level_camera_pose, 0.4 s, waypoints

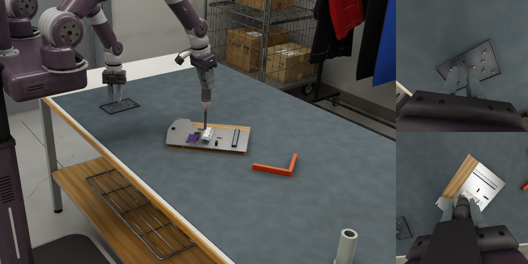R 51 634 1653, 21 97 15, 60 -1 -80, 36. L -336 810 1902, -1 100 -6, 100 1 0, 24. Base. Camera 845, 1 45 89, 100 -2 0
R513659663521597515560499420036 L416702726499600494600501500024 B500500500

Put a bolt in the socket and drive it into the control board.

R513659663521597515560499420027
